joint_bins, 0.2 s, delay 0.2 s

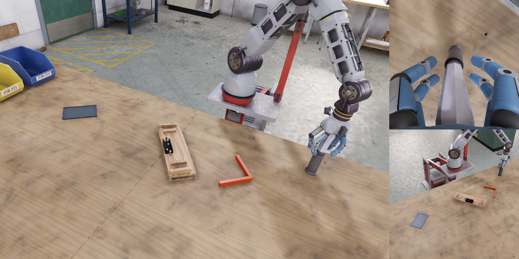R joints -56 29 108 -4 46 -61, 604 422 119, 2 -6 -100, -50 87 -6, 58, tips 19 -37 147, 18 37 147, -18 37 147, -18 -36 147. Torso joints 345. Base. Camera 1562 265 764, -75 -28 -59, -42 91 9

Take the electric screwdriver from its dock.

129 129 127 128 127 127 118 128 128 128 128 128 128 128 128 128 128 128 128 134 128 128 128
